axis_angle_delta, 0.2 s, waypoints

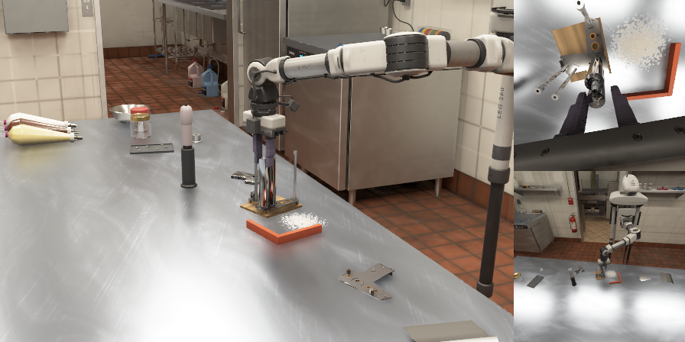R 805 -219 145, 0 0 -100, -34 94 0, 34. Base. Camera 1420 1350 648, -34 -89 -30, -93 36 -1

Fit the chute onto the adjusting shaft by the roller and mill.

position: -0.1 0.6 2.6; rotation: -0.48 -0.55 0.68 1.1
base: 0.0 0.0 0.0
